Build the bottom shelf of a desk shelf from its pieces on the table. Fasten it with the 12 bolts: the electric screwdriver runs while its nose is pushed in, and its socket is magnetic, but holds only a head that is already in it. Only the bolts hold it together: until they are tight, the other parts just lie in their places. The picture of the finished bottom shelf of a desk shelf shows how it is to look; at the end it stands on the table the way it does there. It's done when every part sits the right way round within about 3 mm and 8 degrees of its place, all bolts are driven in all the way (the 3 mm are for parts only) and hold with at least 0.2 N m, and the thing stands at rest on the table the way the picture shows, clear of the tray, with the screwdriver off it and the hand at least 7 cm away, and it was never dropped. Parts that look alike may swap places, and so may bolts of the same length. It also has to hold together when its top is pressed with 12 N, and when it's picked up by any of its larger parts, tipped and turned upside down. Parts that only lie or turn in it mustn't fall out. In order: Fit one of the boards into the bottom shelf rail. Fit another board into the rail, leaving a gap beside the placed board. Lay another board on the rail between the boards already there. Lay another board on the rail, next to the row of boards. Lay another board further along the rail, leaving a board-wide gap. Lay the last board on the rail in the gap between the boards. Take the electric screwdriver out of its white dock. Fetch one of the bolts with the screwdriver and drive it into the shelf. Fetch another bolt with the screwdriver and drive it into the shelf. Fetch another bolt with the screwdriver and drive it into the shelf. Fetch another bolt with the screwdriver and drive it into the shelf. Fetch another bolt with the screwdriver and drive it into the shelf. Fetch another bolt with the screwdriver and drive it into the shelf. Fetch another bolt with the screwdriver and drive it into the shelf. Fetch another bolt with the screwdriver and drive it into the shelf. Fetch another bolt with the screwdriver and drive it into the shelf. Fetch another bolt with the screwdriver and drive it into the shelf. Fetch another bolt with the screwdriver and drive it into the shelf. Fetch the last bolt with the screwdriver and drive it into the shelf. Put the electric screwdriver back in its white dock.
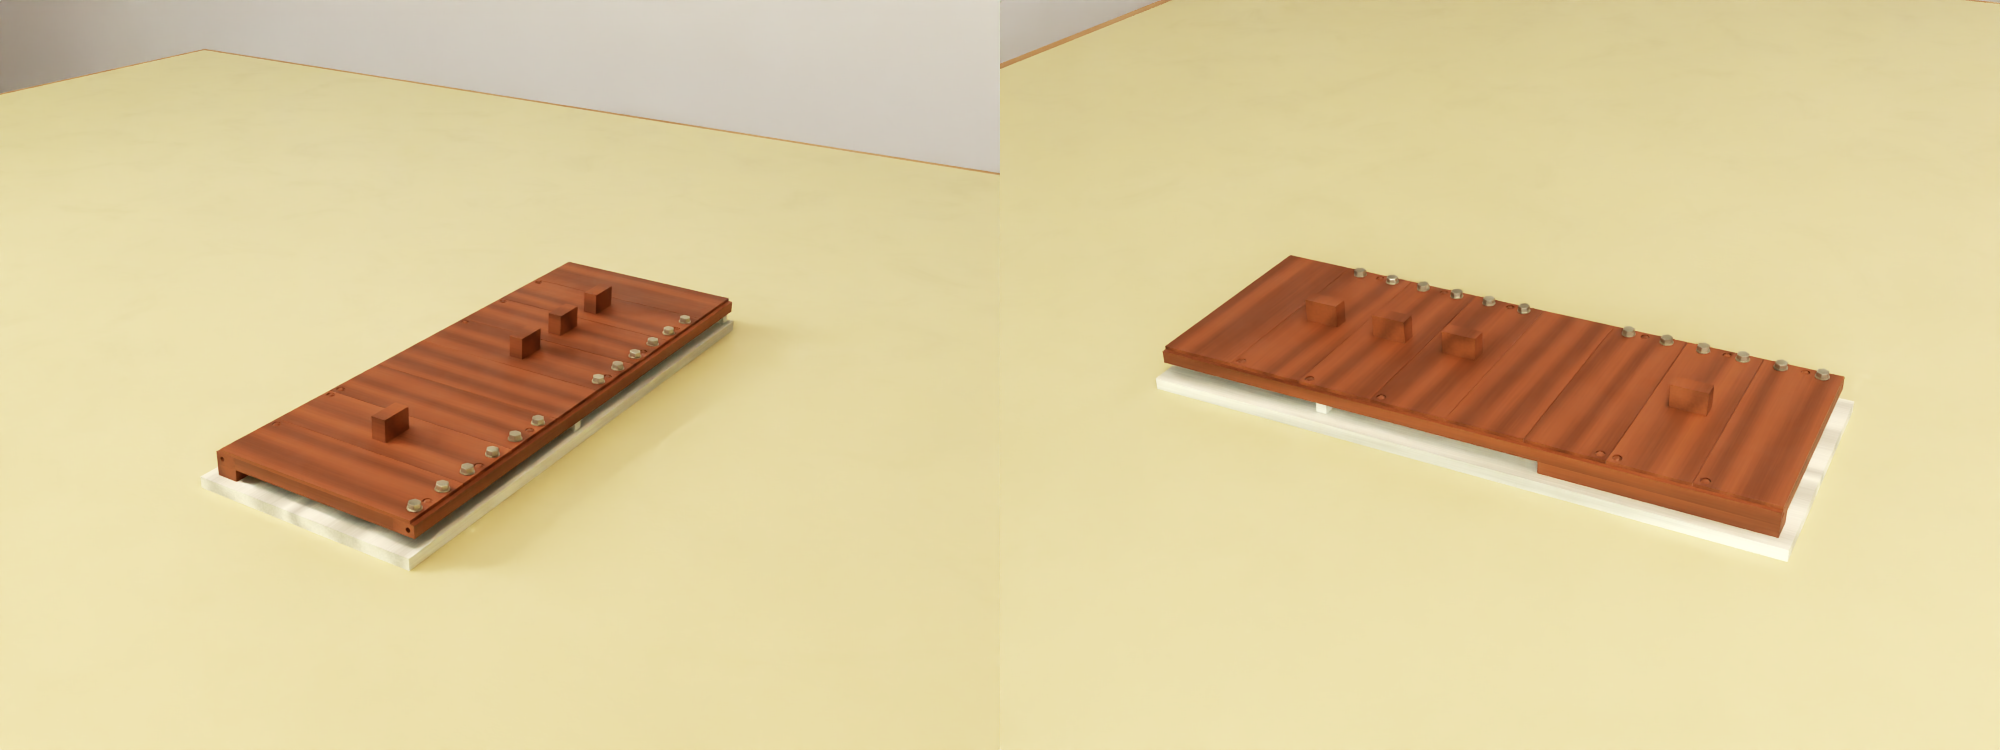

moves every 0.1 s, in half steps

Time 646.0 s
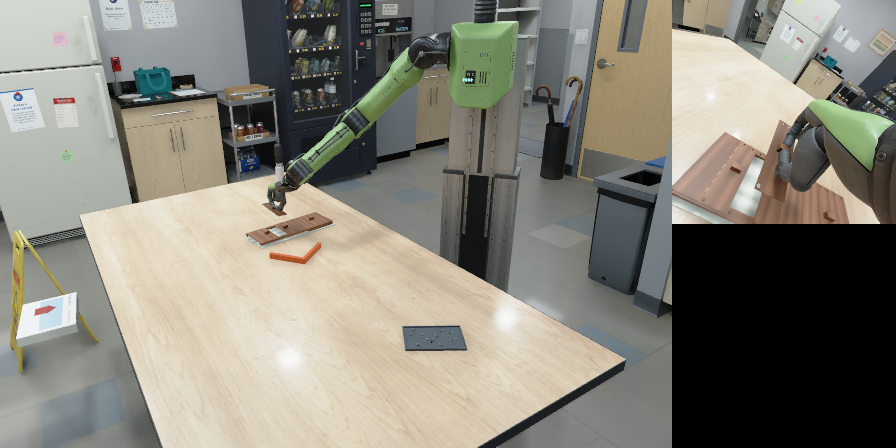C523 R439666683482598513442479579000t518538606i519557607m507545563r490543556e514593701

R499552498e500556500
R499550498e498554501
R500542497e498548501
R500526497
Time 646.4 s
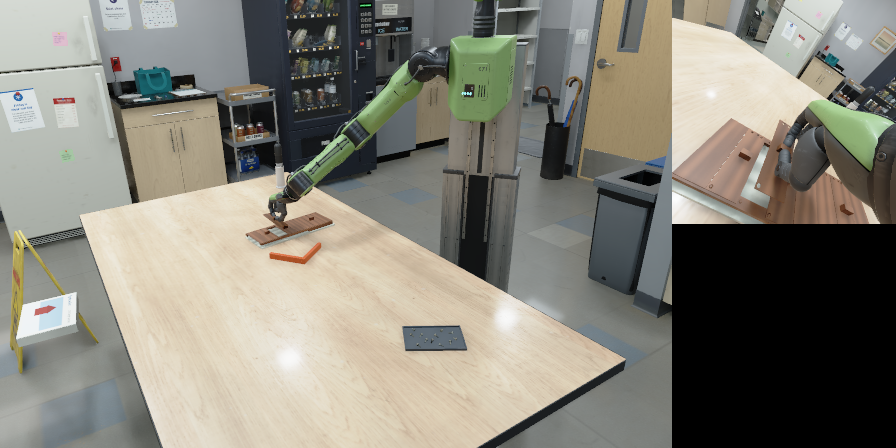C523 R438676683482598512442479579000t518538606i519557607m507545563r490543556e514603701

R500508500
hold
hold
hold
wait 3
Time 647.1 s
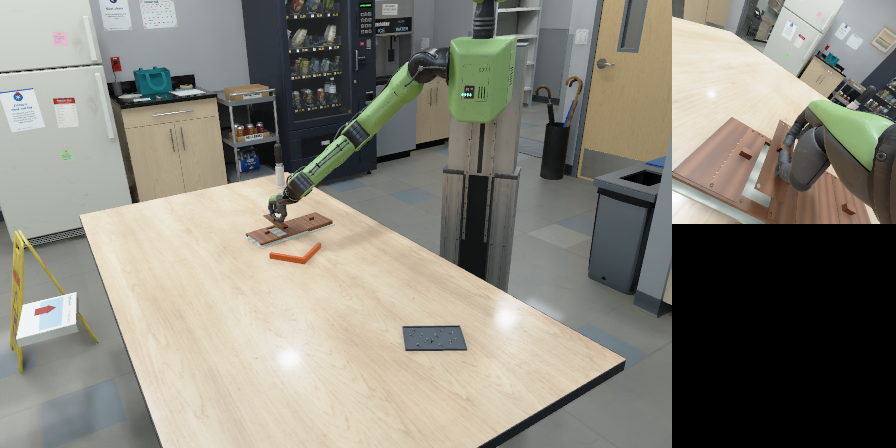C523 R438677683482598512442479579000t518538606i519557607m507545563r490543556e514604701

hold
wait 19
Ri501493497
hold
hold
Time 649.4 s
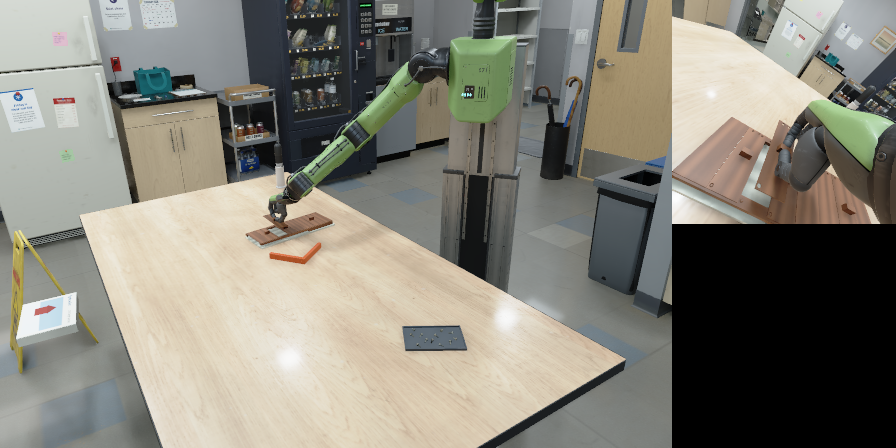C523 R438677683482598512442479579000t518538606i519557607m507545563r490543556e514604701

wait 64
Ri502493496
hold
hold
hold
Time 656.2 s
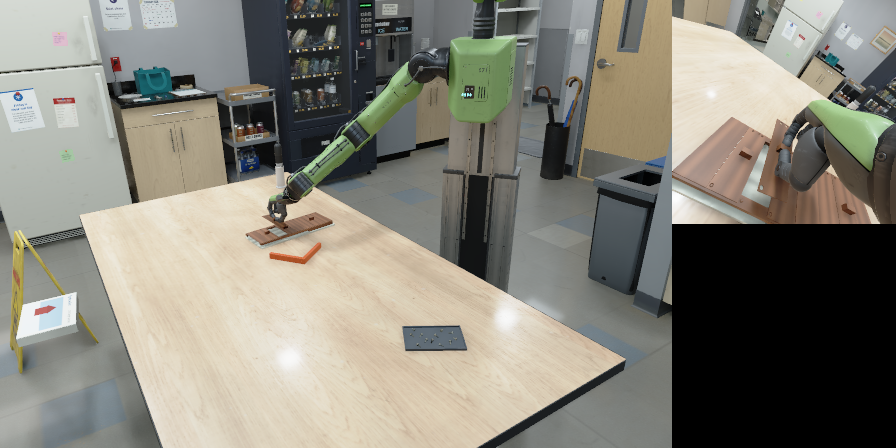C523 R438677683482598512442479579000t518539606i520557607m507545563r490543556e514604701

Rt501506497i500493496
hold
hold
hold
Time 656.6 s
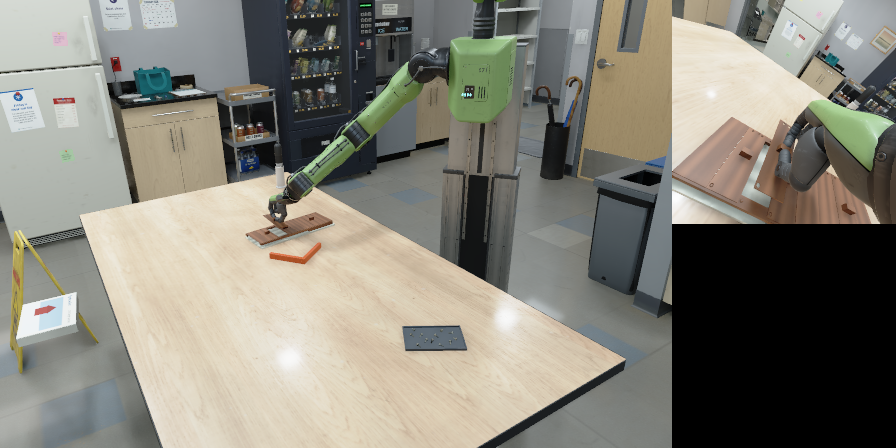C523 R438677683482598512442479579000t518538606i519556607m507545563r490543556e514604701

hold
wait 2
R500494500501500502500
R499488496
R500486480
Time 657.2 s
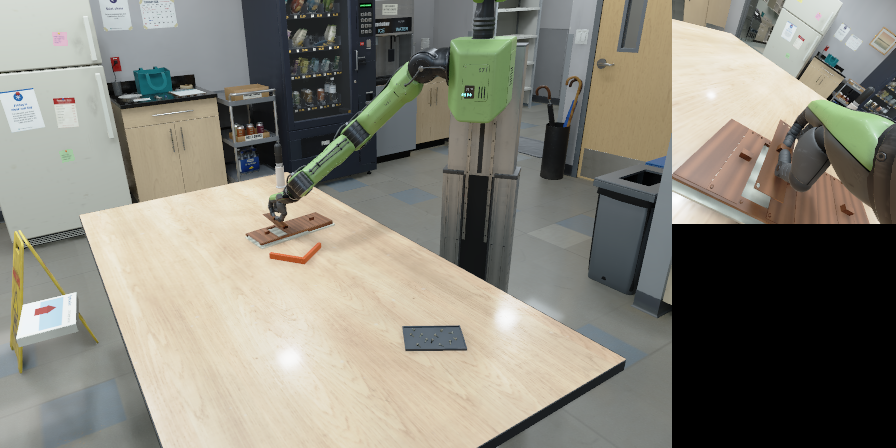C523 R438676683482597513442479579000t518538606i519556607m507545563r490543556e514604701

R499486463500498497500
R500486442497496492500
R502484430495498491500
R504484436493498491500
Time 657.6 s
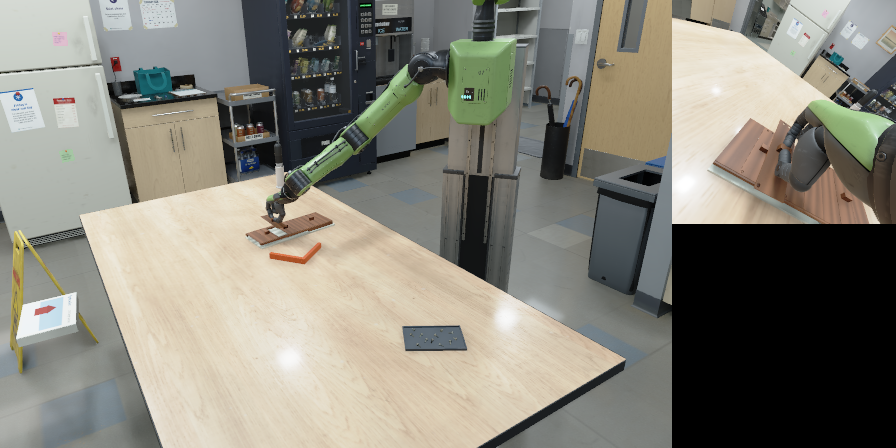C523 R438672670486599510440483578000t518538606i519556607m507545563r490543556e513606695

R506490452495498494500
R503494475496498495500
hold
hold
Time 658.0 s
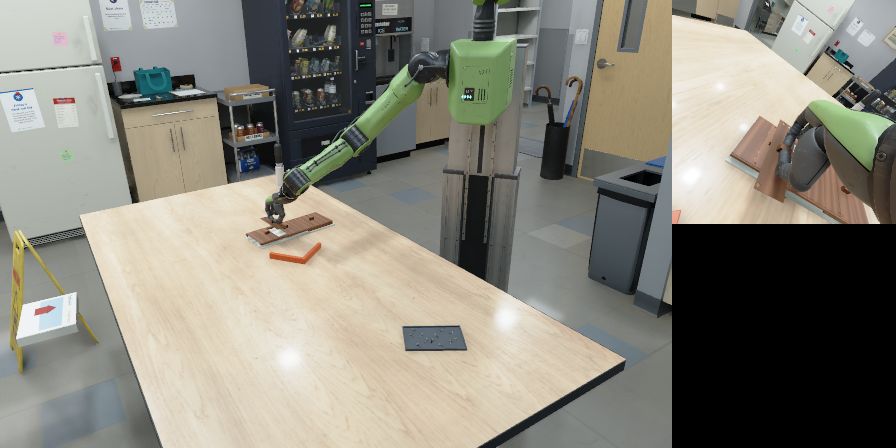C523 R439671665488599508439486578000t518538606i519556607m507545563r490543556e512607691

hold
hold
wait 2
R500500503500500500500 B500500495
R499502516501504502500 B500500483
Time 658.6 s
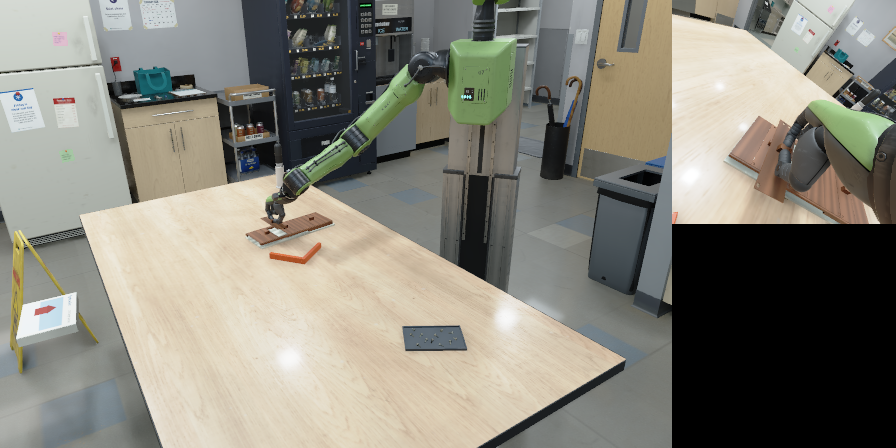C523 R439671667488599509440486578000t518538606i519556607m507545563r490543556e512607692

R495504536502508503500 B500500469
R495508549505510504500 B500500465
R496504534 B500500475
R501498494499498498500
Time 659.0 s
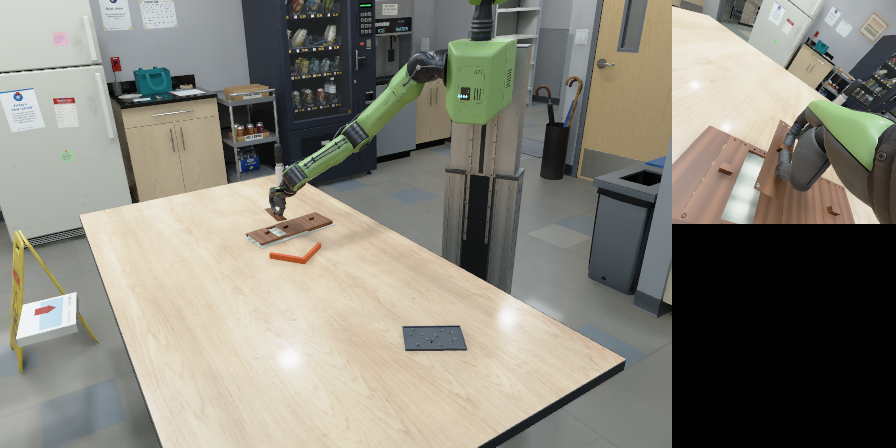C523 R438673689488598513451483585000t518538606i519556607m507545563r490543556e514606703

R502490460496492498500
R504490454495492496500
R502494470496494498500
R501498489
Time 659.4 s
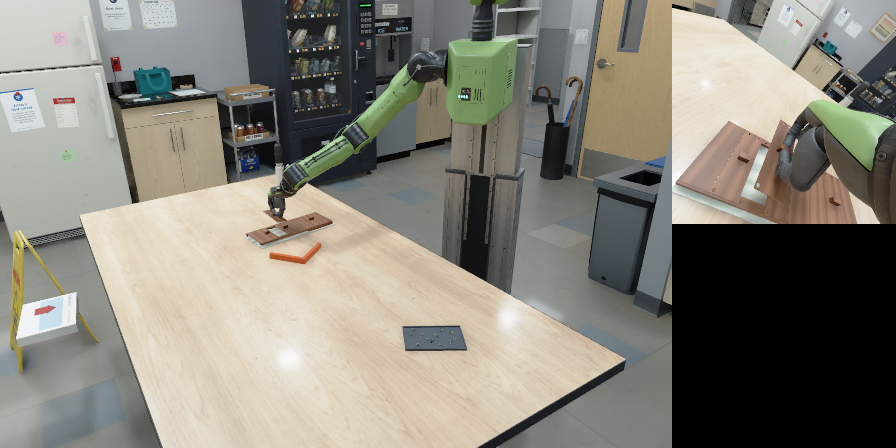C523 R439671681489599510446486583000t518538606i519556607m507545563r490543556e514607701

hold
hold
hold
hold
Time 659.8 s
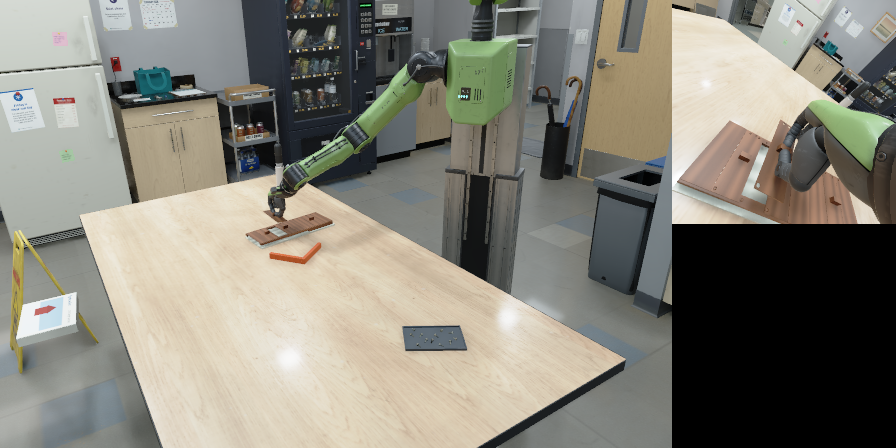C523 R439671681489599510446486583000t518538606i519556607m507545563r490543556e514607701

R500500500
hold
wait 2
R500502500
R500514500499500498500
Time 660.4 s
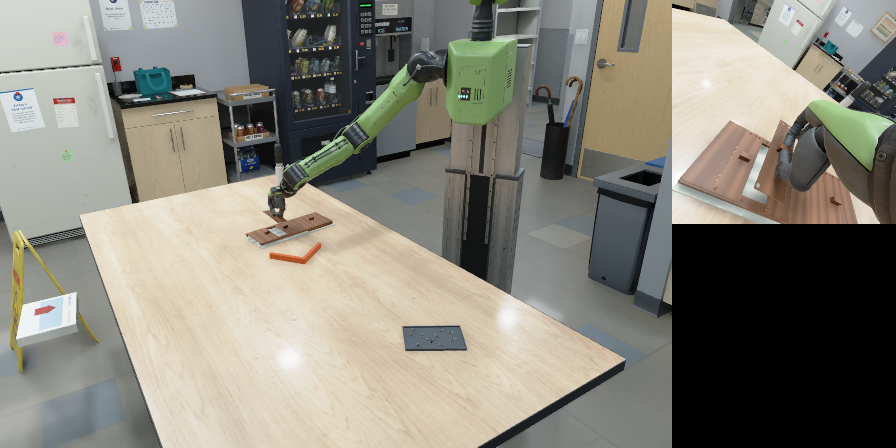C523 R439671681489599509446486583000t518538606i519556607m507545563r490543556e514607700

R500526500496500498500
R500532500496500498500
R500530500496498498500
R499518498
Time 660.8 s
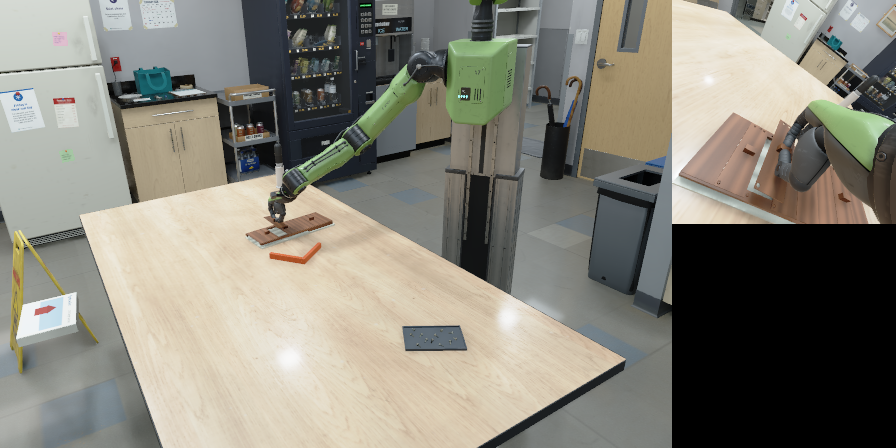C523 R439677681491599506445490583000t518538606i519556607m507545563r490543556e515608698

hold
R500500500
hold
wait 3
R500498500
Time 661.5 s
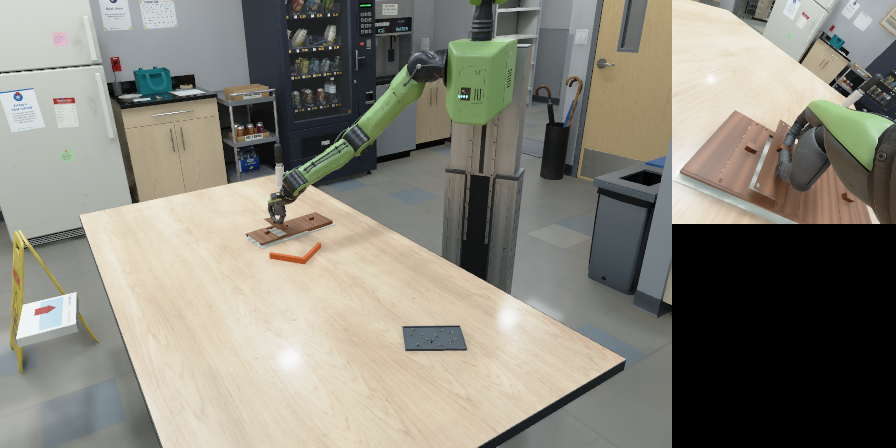C523 R439678681491599506445490583000t518538606i519556607m507545563r490543556e515608698

R500492500
R500490500e499488498
R500492500
hold
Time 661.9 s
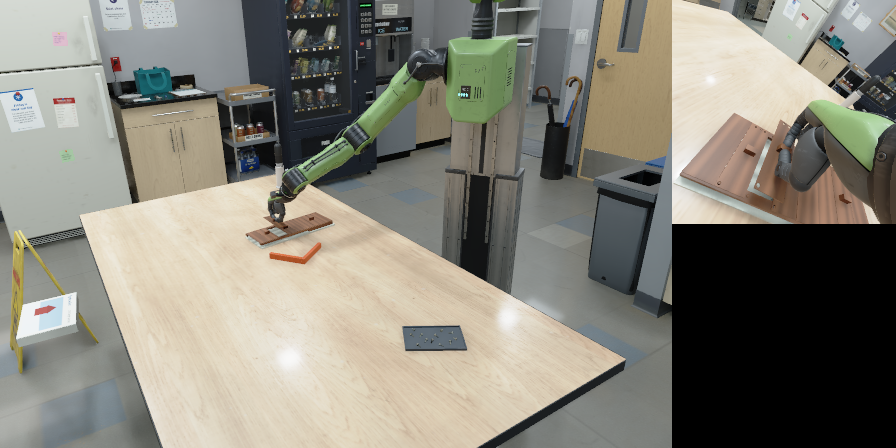C523 R439676681491599506445490583000t518538606i519556607m507545563r490543556e515607698

hold
hold
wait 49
Rt502506497
hold
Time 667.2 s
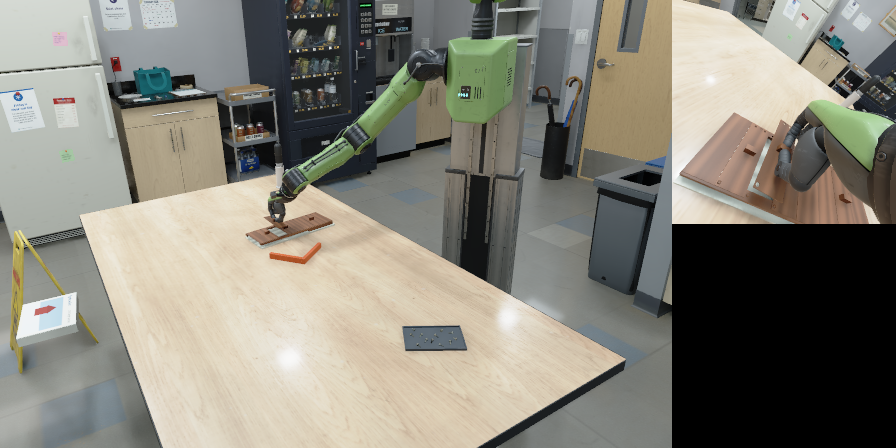C523 R439677681491599506445490583000t518538606i519556607m507545563r490543556e515607698

hold
hold
hold
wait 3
Rt500506497
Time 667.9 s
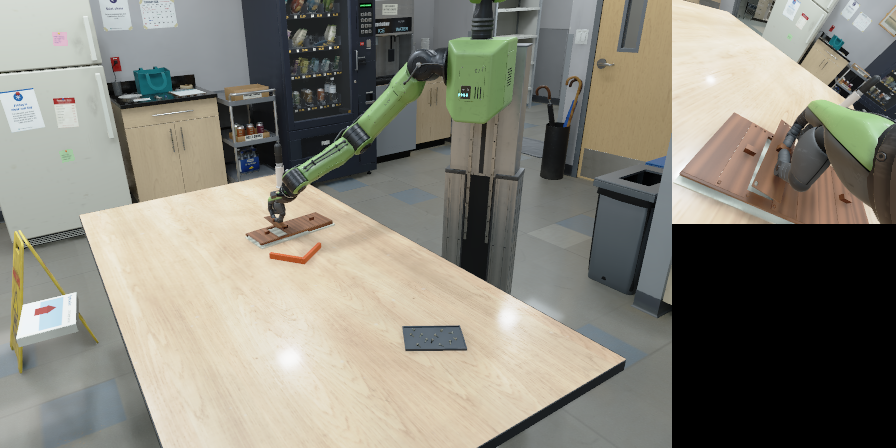C523 R439677681491599506445490583000t519538606i519556607m507545563r490543556e515607698

hold
hold
hold
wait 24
R500504500499500498500
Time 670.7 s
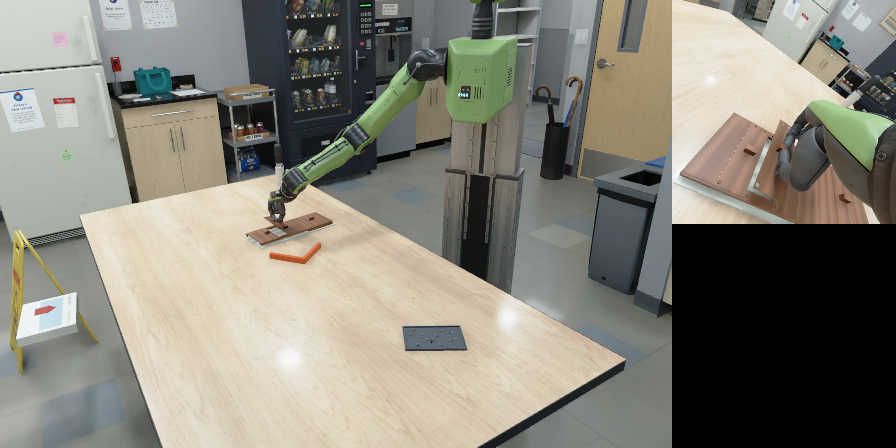C523 R439677681491599506445490583000t518538606i519556607m507545563r490543556e515607698

R500518500501498492500t500505498i501495497
R502530499502496486500
R502532499500496490500t501504498
R500528500496498495500i501496497
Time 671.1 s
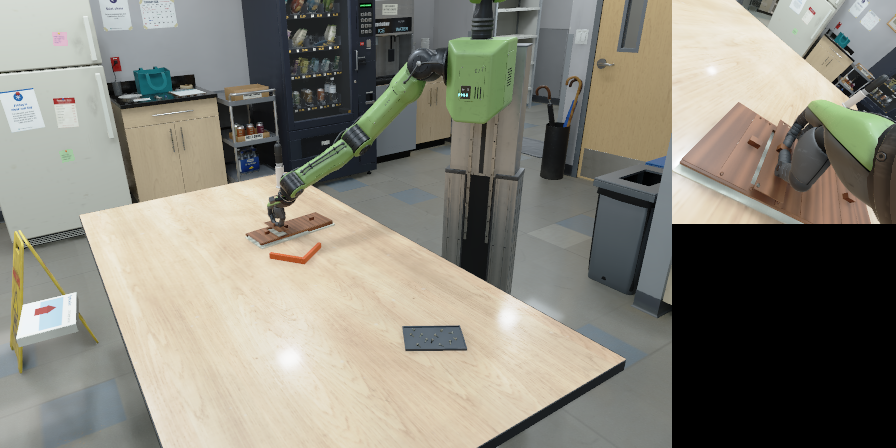C523 R439682681498600506443493582000t518538606i519556607m507545563r490543556e514607693

R501520502t501504499
R501512502497500500500i501496498
Rt500503499
R499500498498500501500
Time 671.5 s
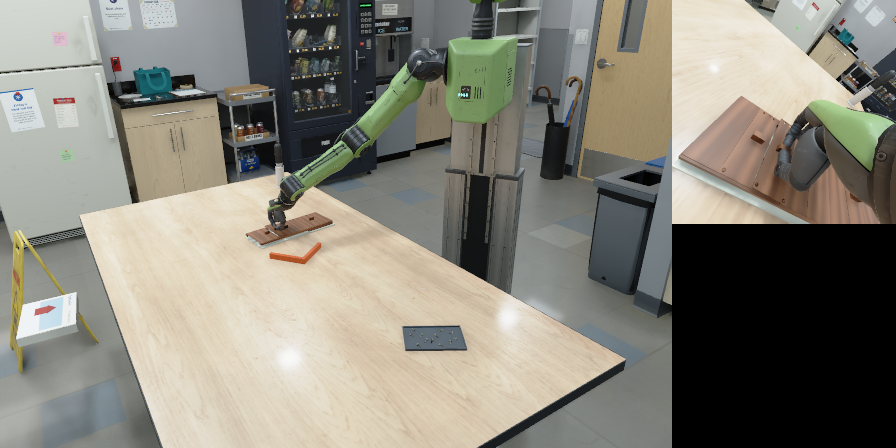C523 R439685681498600505443495582000t518538606i519556607m507545563r490543556e514607692

hold
hold
hold
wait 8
Ri500497498
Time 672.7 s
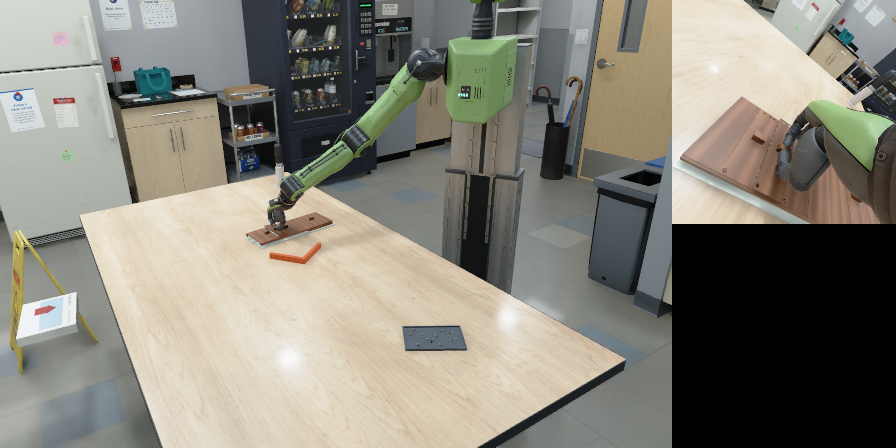C523 R439685681498600504443495582000t518538606i519556607m507545563r490543556e514607692

hold
hold
Rt501504498i501496498
hold
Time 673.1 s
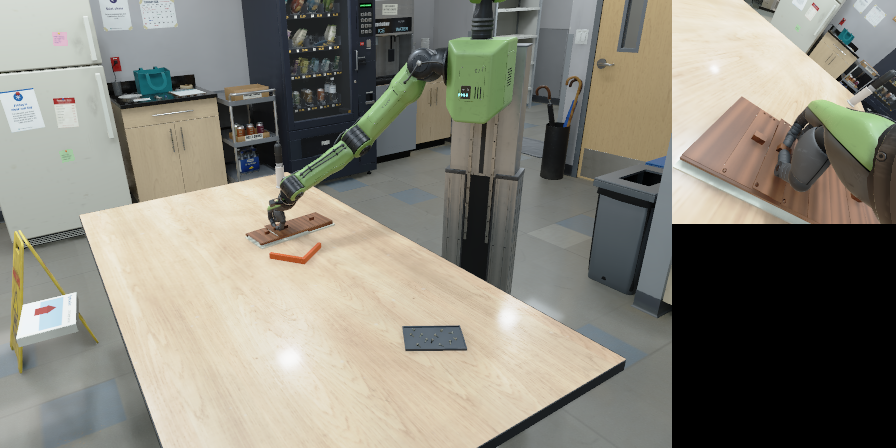C523 R439685681498600504443495582000t518538606i519556607m507545563r490543556e514607692

hold
Rt500504498
hold
hold
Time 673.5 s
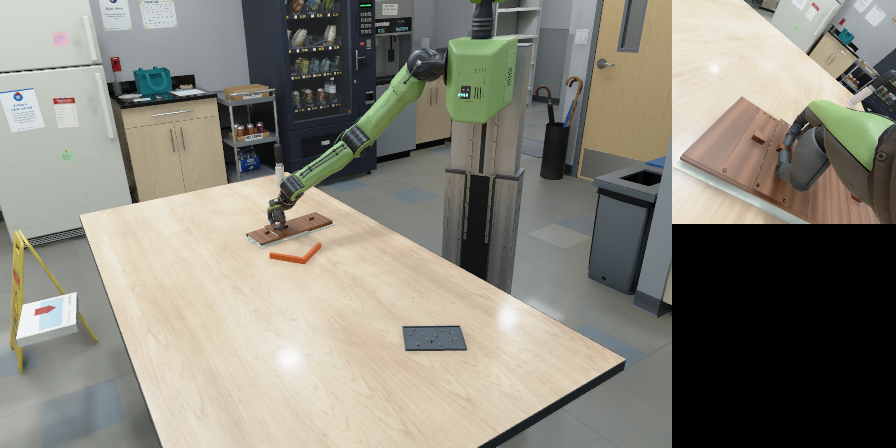C523 R439685681498600504443495582000t518538606i519556607m507545563r490543556e514607692

hold
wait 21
Ri500496499
hold
hold
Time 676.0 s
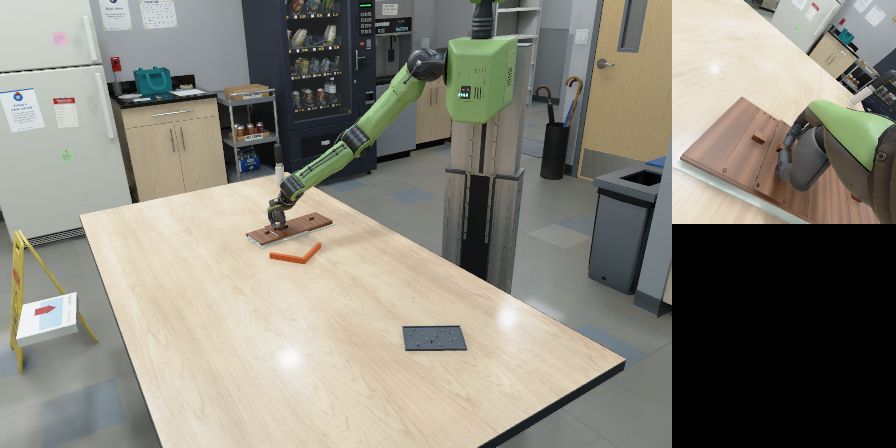C523 R439685681498600504443495582000t518538606i519556608m507545563r490543556e514607692

hold
Ri501496498
hold
hold
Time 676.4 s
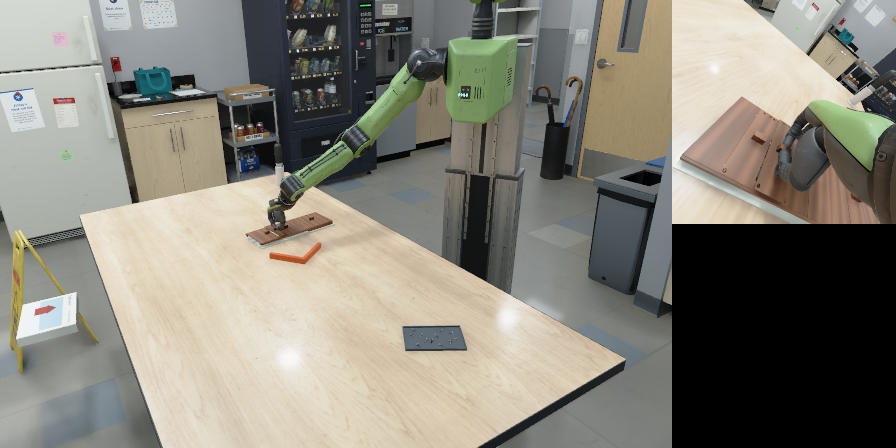C523 R439685681498600504443495582000t518538606i519556608m507545563r490543556e514607692

hold
Rt501504498
hold
hold
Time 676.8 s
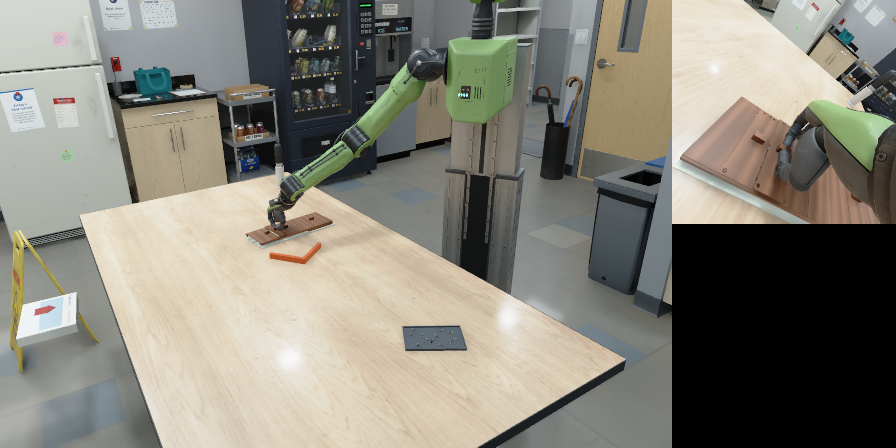C523 R439685681498600504443495582000t518538606i519556608m507545563r490543556e514607692

hold
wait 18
R500500500500502497500
R500502500502502493500
R502502499503502490500
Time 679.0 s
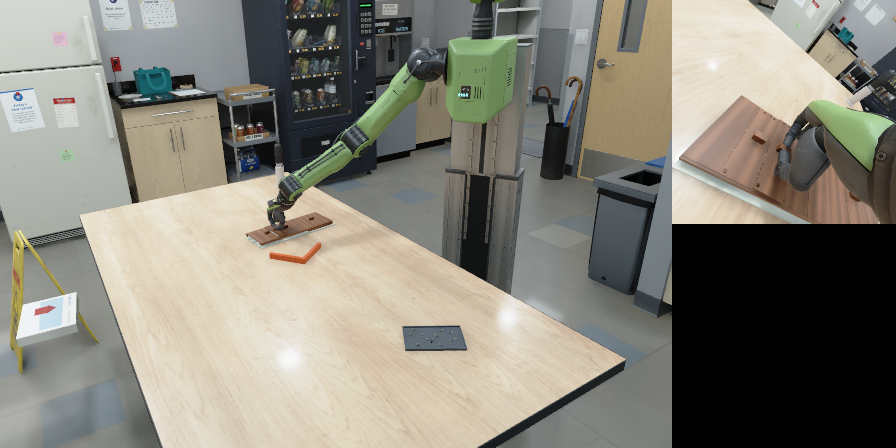C523 R439685681500600505443496582000t518538606i519556608m507545563r490543556e513607690

R502502499501502492500
R500502500
hold
Rt500504498
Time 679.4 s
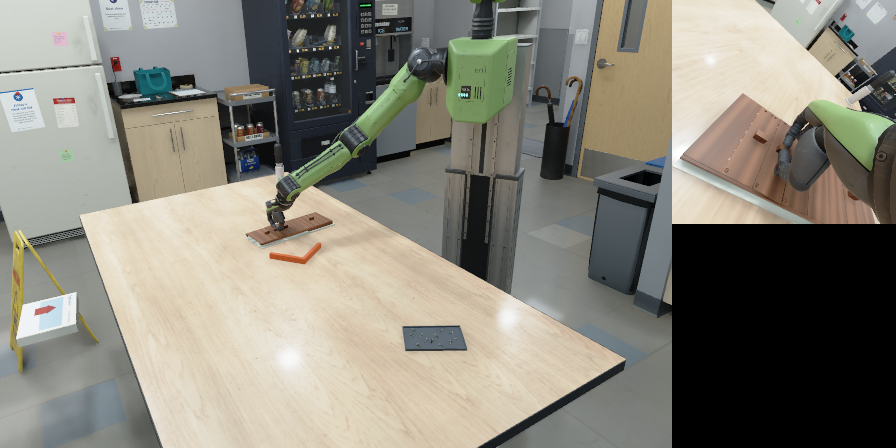C523 R439685681503600506444497583000t518539605i519556607m507545563r490543556e512606687

hold
R501504502
hold
R503506500
hold
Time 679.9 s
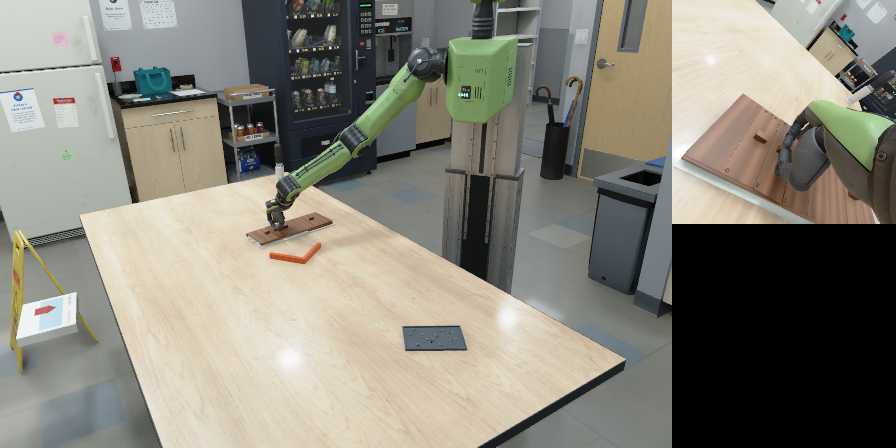C523 R439685681503600505444498583000t518539605i519556607m507545563r490543556e512606687

R504504502
hold
R505504504
hold
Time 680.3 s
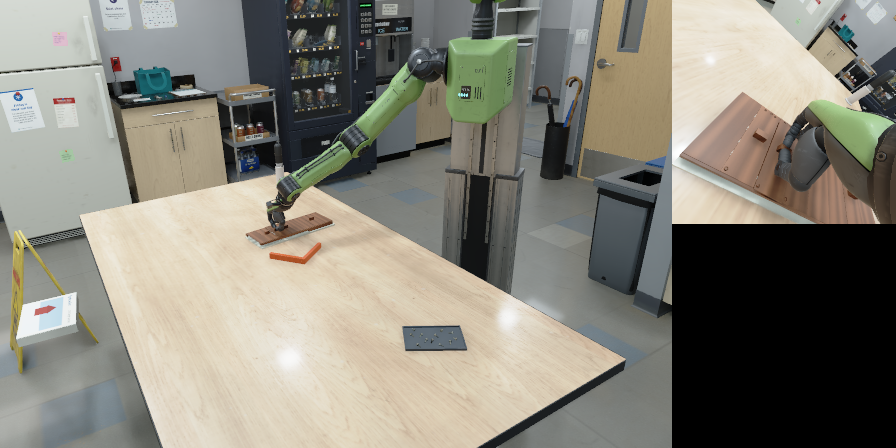C523 R439686681504600506444497583000t518539605i519556607m507545563r490543556e512606687

R500502503
hold
R497500500
hold
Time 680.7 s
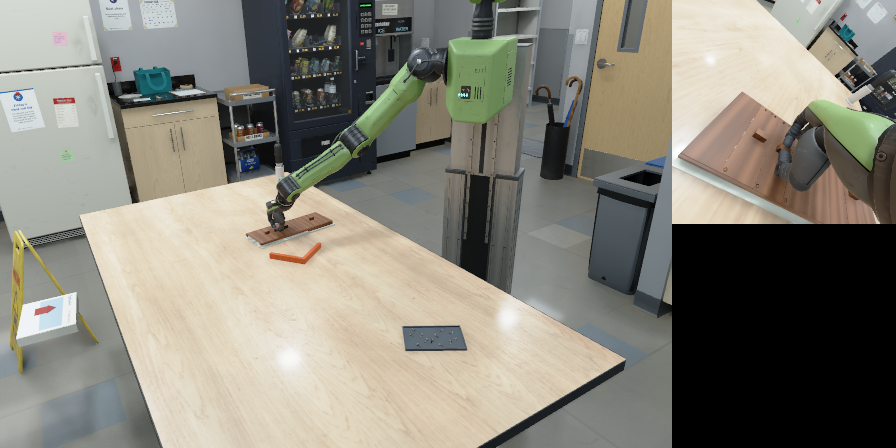C523 R439686681504600506444497583000t518539606i519556607m507545563r490543556e512606687

R502500499
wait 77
Rt500502499i500498499
Rt500501500i500499500
Rt500499500i500501500
Rt500497500i500503500
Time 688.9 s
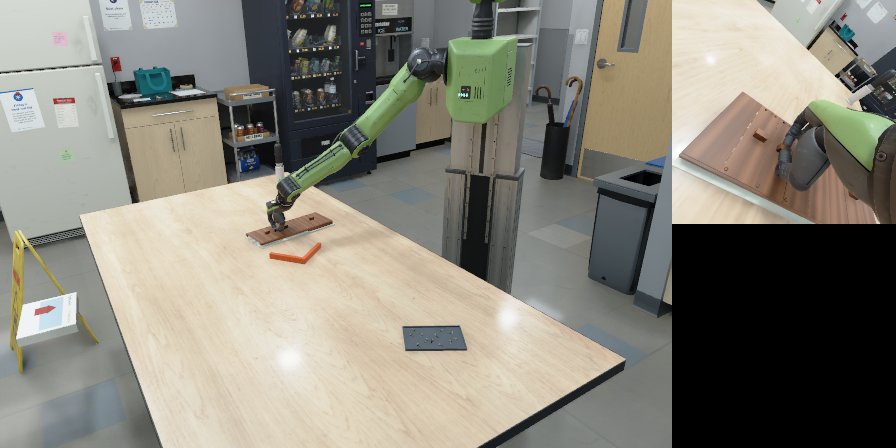C523 R439686681504600505444498583000t518539606i519556608m507545563r490543556e512606687

Rt500495500i500504500
Rm500499502r500499502
Rm500499506r500499505
Rt500498501i499501500r500499505
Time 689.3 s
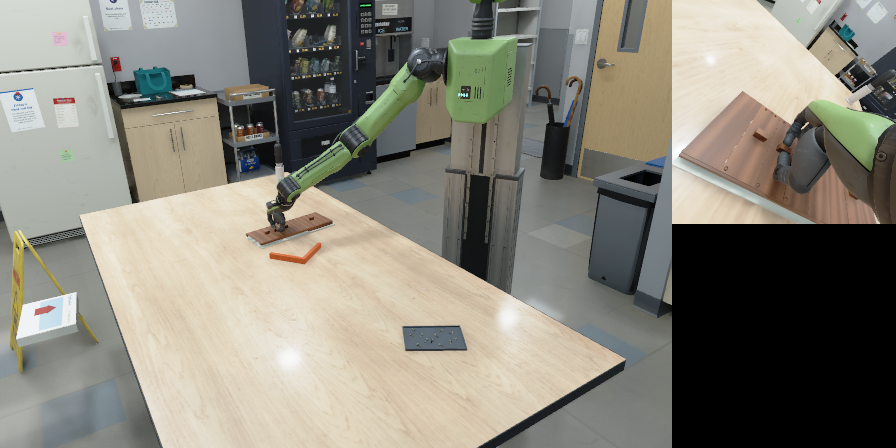C523 R439686681504600505444498583003t518534606i519560608m507544567r490542559e512606687

Rt500497501i499502500m500500506r500499505
Rm500500506r500499505
R500498500r500499504
R500494500r500499503
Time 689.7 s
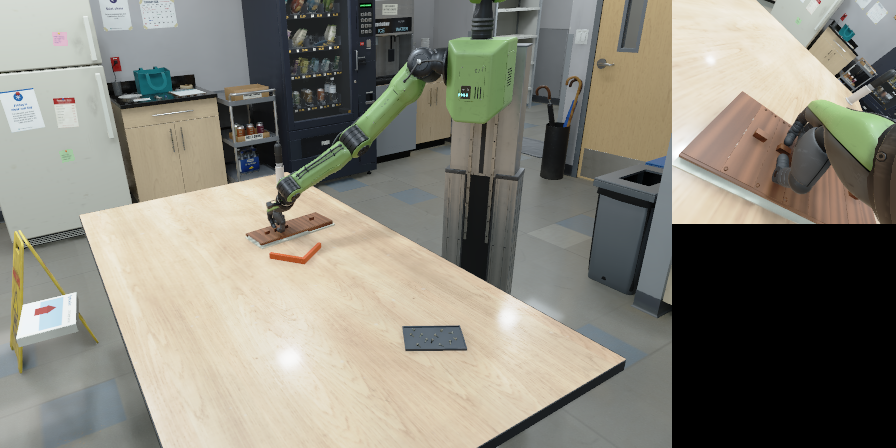C523 R439686681504600506444497583006t518532606i518562608m507544573r490541565e512606687

R500488500503500500500
R500484500
R500482500503500500500
R500478500504502499500m500500501
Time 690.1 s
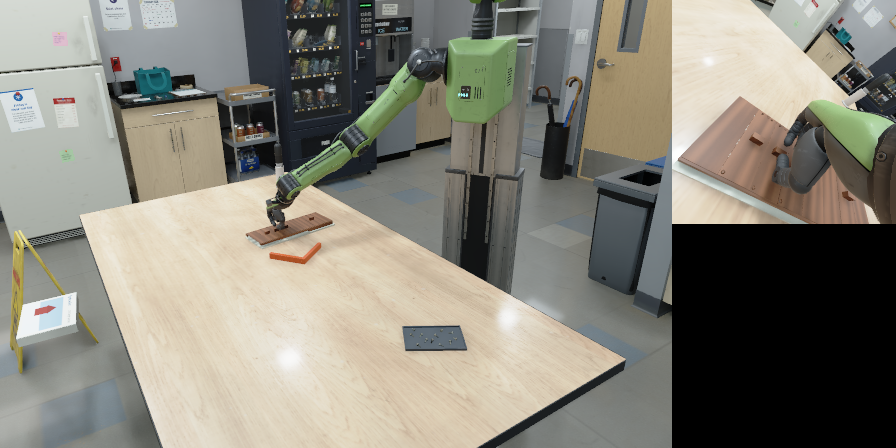C523 R439682681503600508444495583006t518532607i518562608m507544574r490540566e512606689

R500478500
R500486500502500499500
hold
hold
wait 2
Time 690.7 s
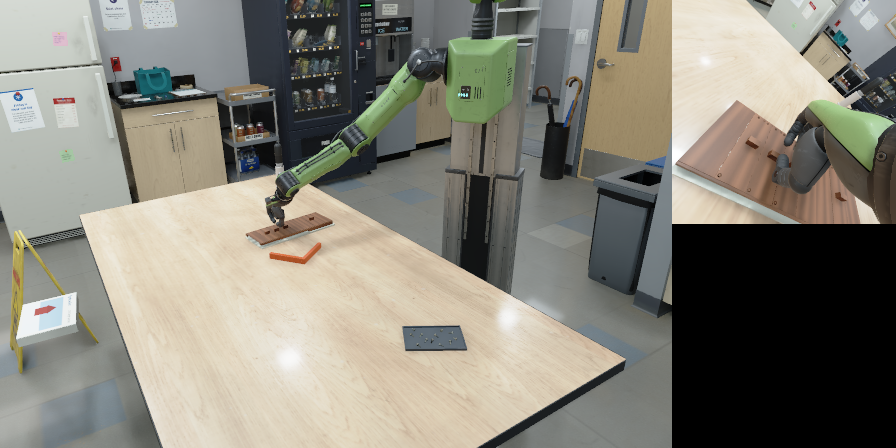C523 R439680681504599509444494583006t518531607i518562608m507543574r490540566e512606690

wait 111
R502498499
R502486499503500500500
R502470499506500501500
R502470499
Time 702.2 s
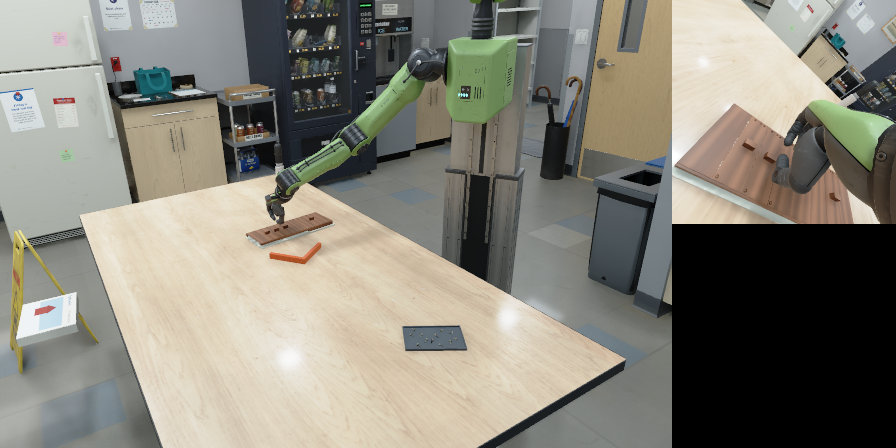C523 R439676681504599512444492583006t518531607i518562608m507543574r490540566e512605691

hold
R500496500
hold
hold
hold
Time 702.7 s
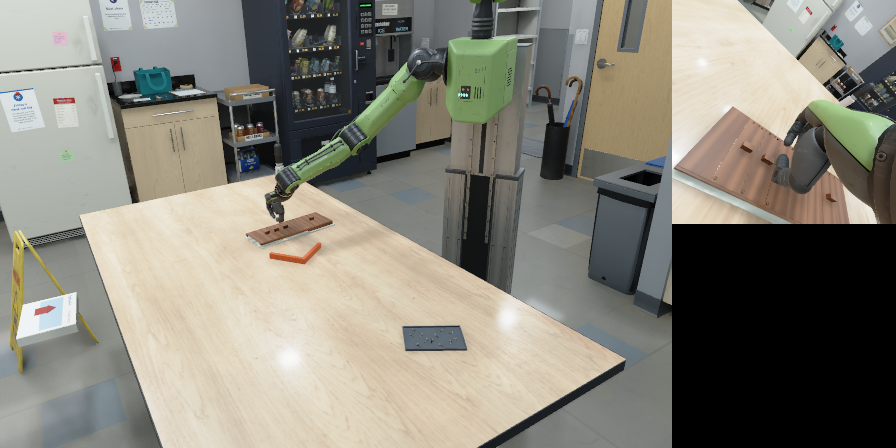C523 R439675681504599512445492583006t518531607i518562608m507543574r490540566e512605692

hold
Ri500501501
Rt500495506i499508509m499500508r500499503
Rt500482516i498522517m498506527r500497519
Rt501466517i501534515m497532546r498519546
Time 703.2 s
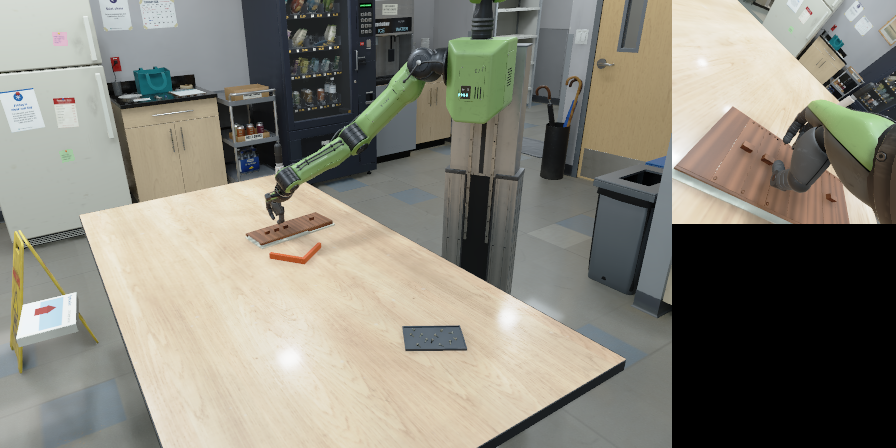C523 R439675681504599512445492583027t518520619i516579623m506545594r490537579e512605692

Rt498465510i503532506m498554540r497553551
Rt498475501i505517500m499548521r498566532
Rt497488498i503508498m502528503
Rm501515499r500518498
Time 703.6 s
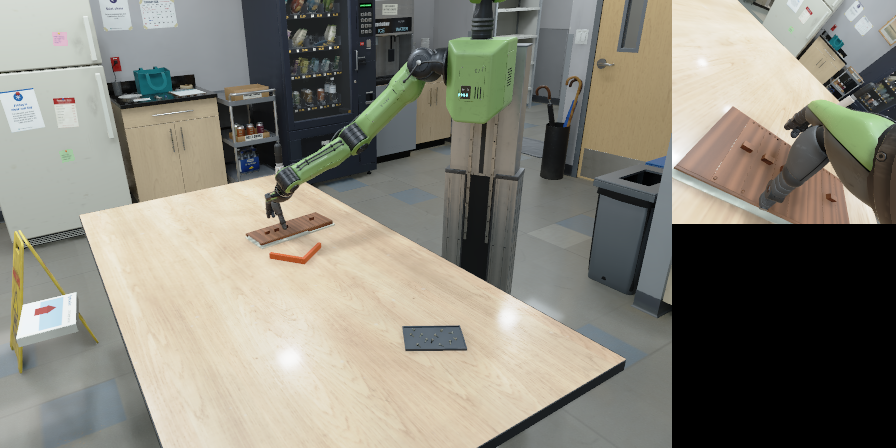C523 R439675681504599512444492583096t516488623i521604625m504599625r488602622e512605692

Rr500507499
hold
hold
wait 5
R500500497500498500500t500505501i500495500m500494500r500495500
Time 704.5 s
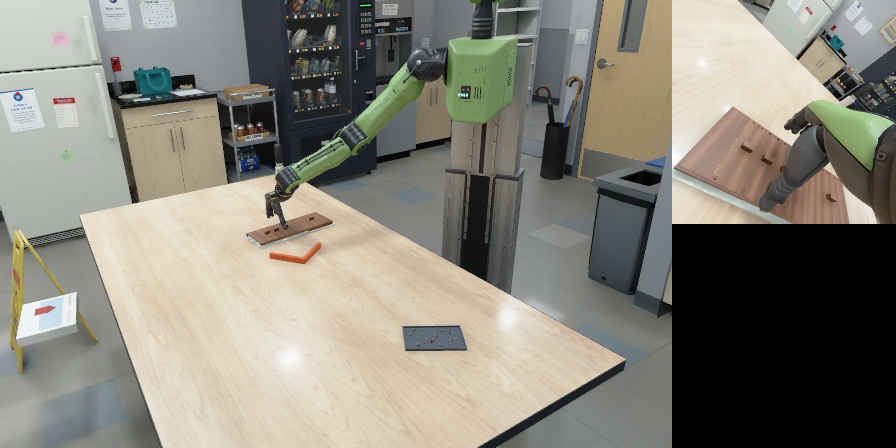C523 R439675681504599512444492583096t515488623i521603625m504606625r487607622e512605692

R503502490499490498500
R505504481499480498500t500508501m500494501r500496500
R509506473498470497500i501502499m500495501r500496500
R513506467499464496500t500504500i501504498r500496500
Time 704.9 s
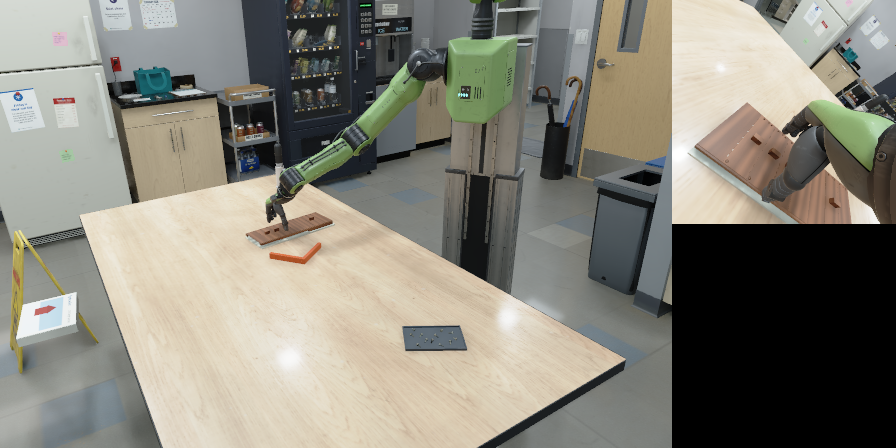C523 R440676677503599512431493573085t515496624i521595627m504598626r488600622e514607694

R513506465499462496500r500496500
R513504465498462497500t500504501i500506499
R515504463499462498500t500509501i500503499m500498499
R517504464499462498500t500509501m500498500
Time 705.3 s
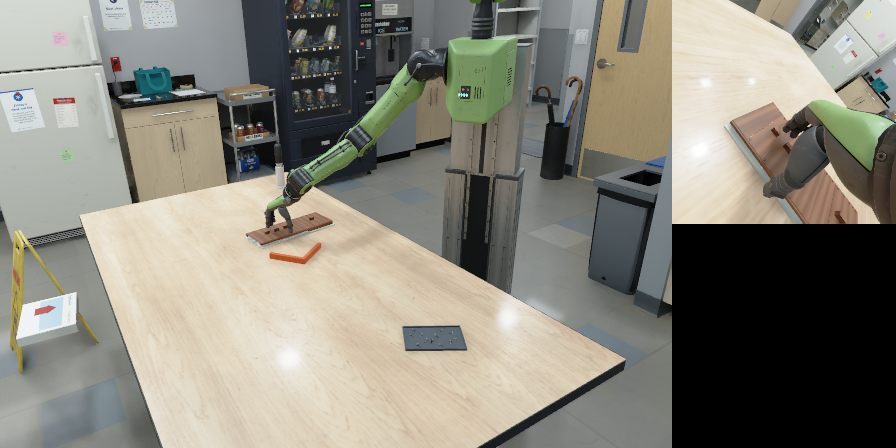C523 R443677670502599513414495551079t515503625i521598626m504595625r488597622e517609698

R520502464499464498500i500498501m500498500
R523502464499464498500t500493499i500502499m500501500
R525502463499462498500
R526500465500462500500
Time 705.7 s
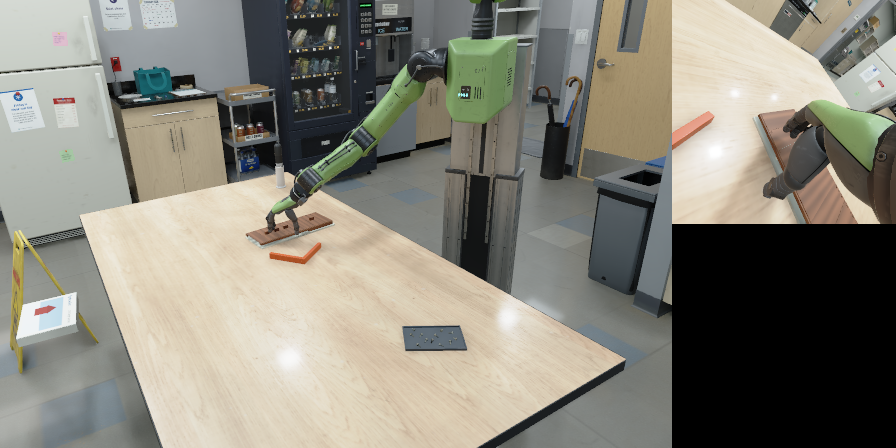C523 R448677662499599513403496526083t515499624i521599626m504596625r488597622e520610703

R527498464500462500500i500498500
R529498465500462500500i500497500
R531498465498462501500
R531498465498462501500
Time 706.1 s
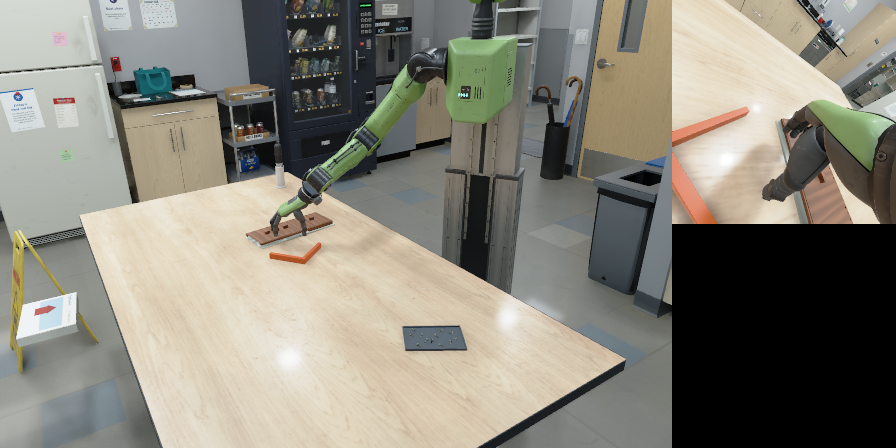C523 R454676655494599512400495498083t515498624i521596626m504596625r488597622e524611708

R534496466500462503500
R537496466500464503500
R537494466498464504500
R540492466498462504500
